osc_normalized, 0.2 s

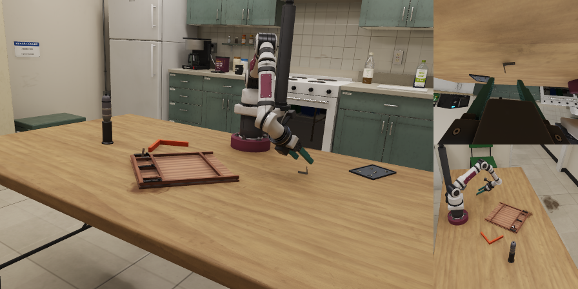R 200 299 60, -75 26 -60, -32 -95 -2, 51. Camera 1334 661 406, -82 -51 -26, -54 84 5

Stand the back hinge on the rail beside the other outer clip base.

[-0.029, -0.014, -0.001, 0.068, 0.050, -0.337, -0.08]
